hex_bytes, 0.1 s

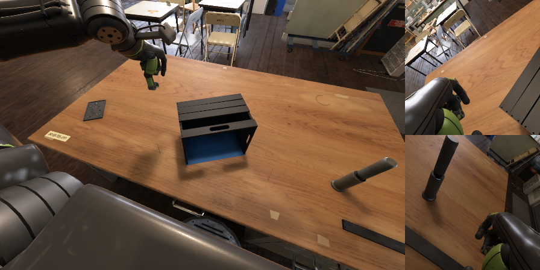R 626 457 -9, -4 100 -1, 34 2 94, 29, tips 16 16 107, 16 77 107, 6 44 74, -10 40 66, -21 39 59. L -133 282 414, 0 100 0, -18 0 -98, 29, tips 16 -17 107, 16 -77 107, 6 -44 74, -10 -41 66, -21 -39 60. Base. Camera 600, 0 80 59, 100 0 0

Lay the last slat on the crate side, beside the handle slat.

70F7B685D7F07EF832B1E800800800800800800800800800800800800800800800800800800800800800B39800800800800800800800800800800800800800800800800800800
